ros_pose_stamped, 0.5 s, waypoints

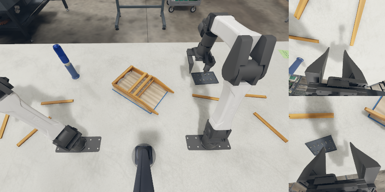R 397 -293 878, 2 2 -100, 4 100 2, 75. L 227 648 864, 15 -4 -99, -4 100 -4, 44. Camera -90 -1 1392, 55 -1 -84, -2 -100 0
right_pose: {position: {x: 0.3973, y: -0.2931, z: 0.8779}, orientation: {x: 0.018, y: 1.000, z: 0.009, w: 0.011}}
right_gripper: {position: 0.0750}
left_pose: {position: {x: 0.2266, y: 0.6478, z: 0.8636}, orientation: {x: -0.020, y: 0.997, z: -0.020, w: 0.074}}
left_gripper: {position: 0.0440}

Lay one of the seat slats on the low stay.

right_pose: {position: {x: 0.3973, y: -0.2930, z: 0.8779}, orientation: {x: 0.018, y: 1.000, z: 0.009, w: 0.011}}
left_pose: {position: {x: 0.1473, y: 0.6992, z: 0.8186}, orientation: {x: -0.093, y: 0.995, z: -0.002, w: 0.027}}
left_gripper: {position: 0.0441}
